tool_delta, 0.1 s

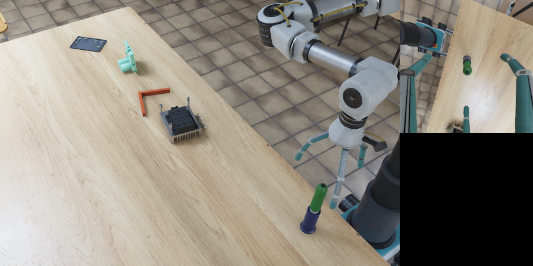R 358 875 694, 0 100 0, -93 0 -37, 175, tips 0 -97 200, 83 48 200, -83 48 200. Base. Camera 1141, 1 72 69, 100 -1 0

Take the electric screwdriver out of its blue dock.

R499501503501500500500t500500500i500500500m500500500 B500500500
